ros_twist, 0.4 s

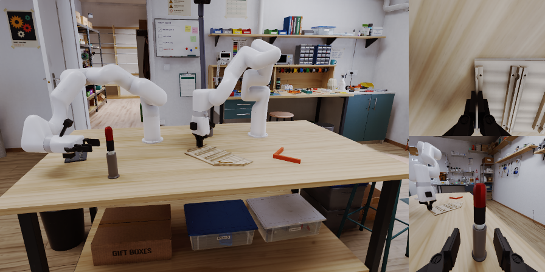R 493 -566 894, 26 97 0, 97 -26 0, 56. L 256 -76 800, -1 -1 -100, 83 55 -1, 3. Camera 1562 -283 1245, -94 17 -30, 17 98 0

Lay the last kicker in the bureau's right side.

right_twist: {linear: {x: 0.000, y: 0.000, z: 0.000}, angular: {x: 0.00, y: 0.00, z: 0.00}}
right_gripper: {position: 0.056}
left_twist: {linear: {x: 0.000, y: 0.000, z: -0.003}, angular: {x: 0.00, y: 0.00, z: 0.00}}
left_gripper: {position: 0.018}
